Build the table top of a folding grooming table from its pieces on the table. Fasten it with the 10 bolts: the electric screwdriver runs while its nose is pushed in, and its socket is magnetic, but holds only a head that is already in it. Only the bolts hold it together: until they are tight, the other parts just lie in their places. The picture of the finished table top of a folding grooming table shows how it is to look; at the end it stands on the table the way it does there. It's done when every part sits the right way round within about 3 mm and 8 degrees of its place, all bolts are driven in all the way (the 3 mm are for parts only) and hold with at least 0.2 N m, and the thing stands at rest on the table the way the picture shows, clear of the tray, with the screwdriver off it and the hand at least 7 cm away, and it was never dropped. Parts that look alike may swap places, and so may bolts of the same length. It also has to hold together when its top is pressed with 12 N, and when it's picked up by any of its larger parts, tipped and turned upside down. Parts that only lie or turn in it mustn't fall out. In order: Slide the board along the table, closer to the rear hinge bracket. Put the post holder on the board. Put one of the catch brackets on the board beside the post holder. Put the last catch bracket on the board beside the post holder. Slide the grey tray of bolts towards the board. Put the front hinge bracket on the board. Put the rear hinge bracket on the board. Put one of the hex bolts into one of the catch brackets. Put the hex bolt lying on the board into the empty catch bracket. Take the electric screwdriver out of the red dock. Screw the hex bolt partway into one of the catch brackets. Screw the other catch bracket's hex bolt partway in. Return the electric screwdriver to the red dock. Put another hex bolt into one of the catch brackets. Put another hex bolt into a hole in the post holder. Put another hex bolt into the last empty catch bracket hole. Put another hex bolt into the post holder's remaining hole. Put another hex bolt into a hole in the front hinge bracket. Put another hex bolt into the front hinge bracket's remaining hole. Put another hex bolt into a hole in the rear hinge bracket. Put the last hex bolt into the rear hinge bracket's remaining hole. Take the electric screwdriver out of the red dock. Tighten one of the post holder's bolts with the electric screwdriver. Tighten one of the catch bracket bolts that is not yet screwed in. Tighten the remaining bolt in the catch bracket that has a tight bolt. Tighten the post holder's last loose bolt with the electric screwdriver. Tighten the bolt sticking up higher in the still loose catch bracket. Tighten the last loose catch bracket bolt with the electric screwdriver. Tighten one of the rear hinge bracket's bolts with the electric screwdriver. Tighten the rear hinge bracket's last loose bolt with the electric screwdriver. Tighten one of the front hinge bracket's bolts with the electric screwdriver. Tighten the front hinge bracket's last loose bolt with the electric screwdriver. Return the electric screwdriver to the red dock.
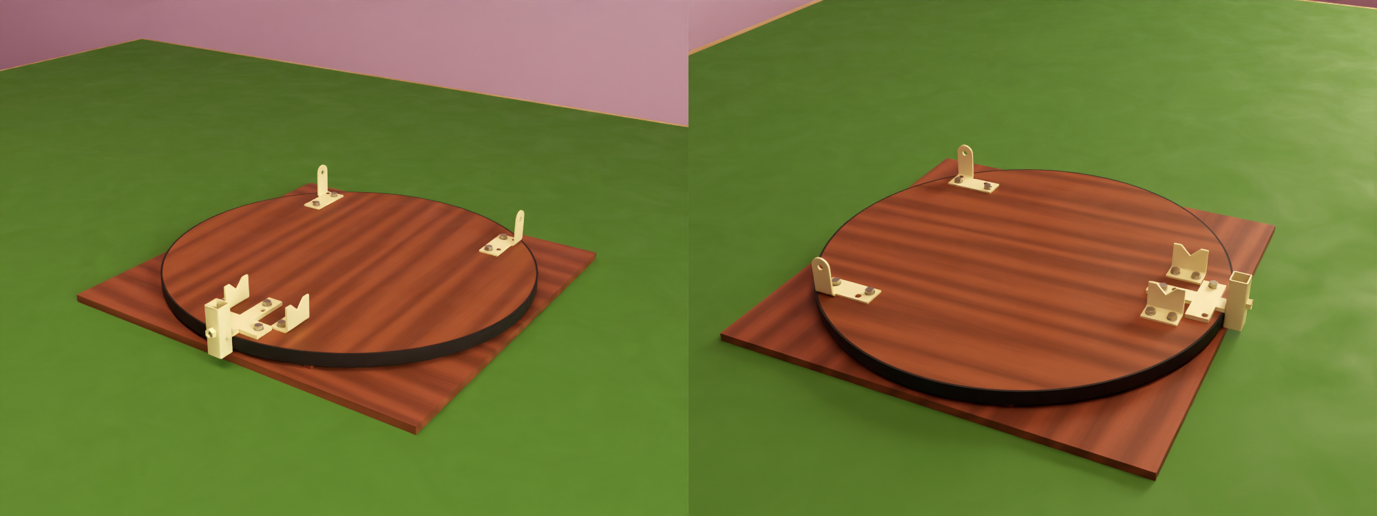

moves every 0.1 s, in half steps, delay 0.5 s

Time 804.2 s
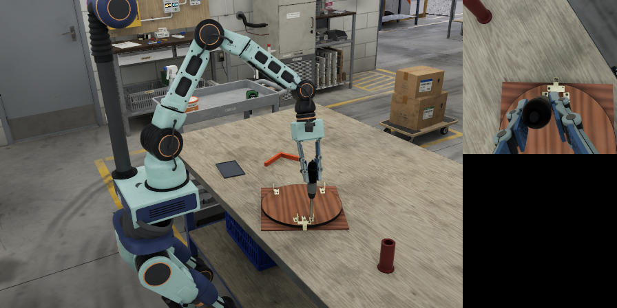C524 R556670575506595469403499478030e479554597

R498512500
R500512500
R500512500
hold
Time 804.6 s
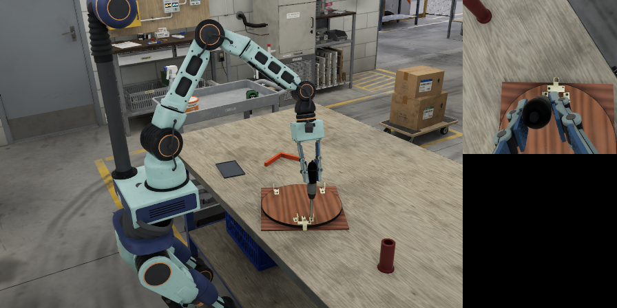C524 R556670575506595469403499478030e479554597

hold
R500512500
hold
hold
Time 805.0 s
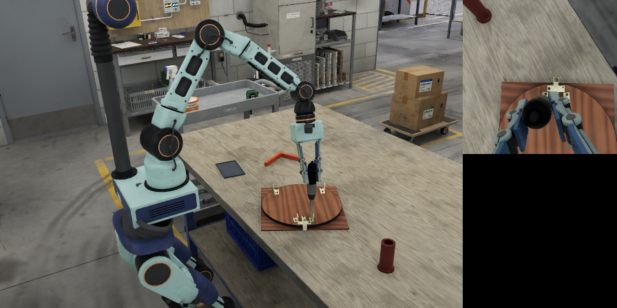C524 R556671575507595469403500478030e479554598

hold
hold
hold
hold
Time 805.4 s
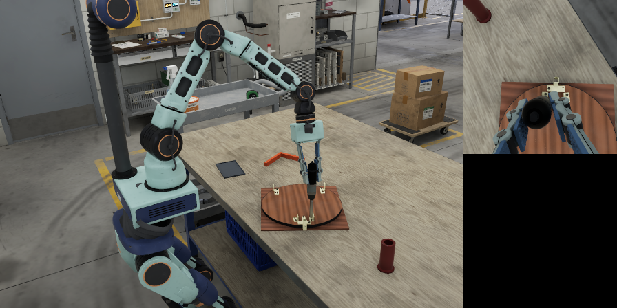C524 R556671575507595469403500478030e479554598

hold
hold
hold
hold
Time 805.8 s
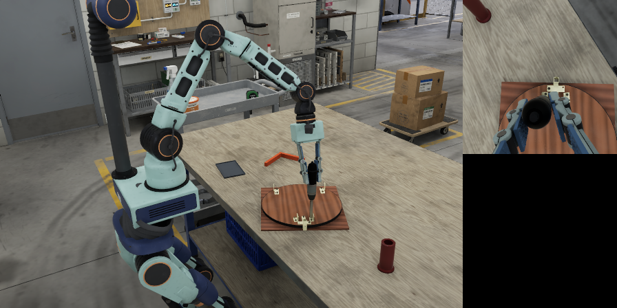C524 R556671575506595469403499478030e480554598

hold
hold
hold
hold
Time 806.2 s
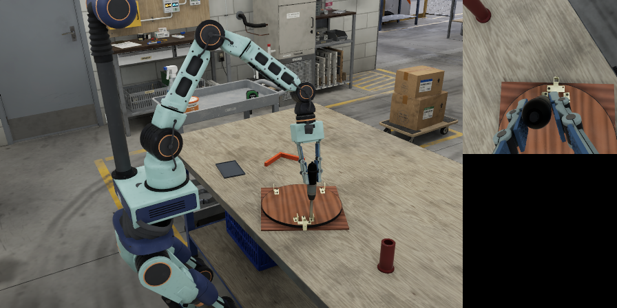C524 R556671575506595469403499478030e480554598

hold
hold
hold
hold
